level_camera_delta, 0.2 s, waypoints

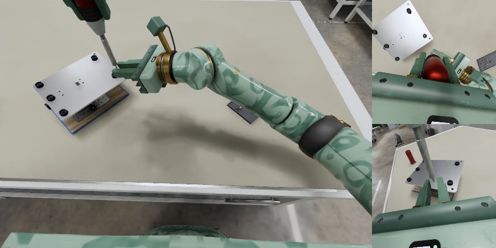R -160 299 332, -92 27 27, 28 0 96, 16. L -172 167 340, -1 96 28, 100 0 3, 36. Base. Camera 455, 0 86 51, 100 0 0

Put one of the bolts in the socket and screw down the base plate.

R501501500500500500500 L500499500500500500464 B500500500
